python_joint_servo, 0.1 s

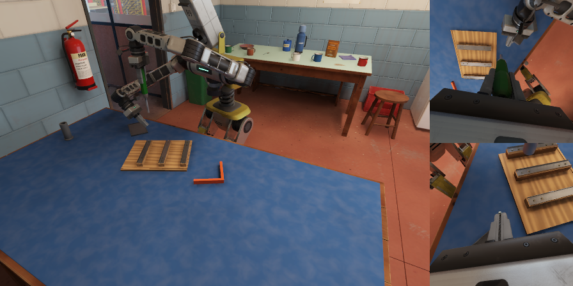R joints 47 47 -51 89 -75 90 -100, 410 -172 72, -30 61 -73, 77 61 19, 2. L joints 121 -13 -93 57 -60 98 15, 407 -122 340, 0 1 -100, -83 -56 -1, 28. Torso joints 358. Base. Camera 977 959 734, -59 -60 -55, -71 70 -1
right.servo_j([0.821, 0.824, -0.884, 1.551, -1.317, 1.569, -1.750])
right.gripper.move(0.002)
left.servo_j([2.105, -0.219, -1.618, 0.989, -1.044, 1.719, 0.254])
left.gripper.move(0.028)
torso.move(0.358)
base.move(0.000, 0.000, 0.000)

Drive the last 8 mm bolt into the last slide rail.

right.servo_j([0.734, 0.819, -0.818, 1.499, -1.149, 1.512, -1.701])
right.gripper.move(0.000)
left.servo_j([2.106, -0.219, -1.617, 0.988, -1.044, 1.721, 0.254])
left.gripper.move(0.000)
